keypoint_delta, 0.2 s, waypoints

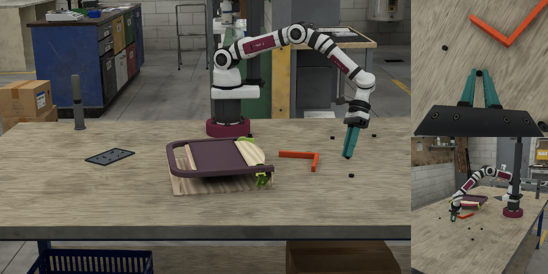R 443 609 1749, -31 86 -41, -35 29 89, 15. Camera 635, -1 29 96, 100 3 0

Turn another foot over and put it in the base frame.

R513515517480471473470467459
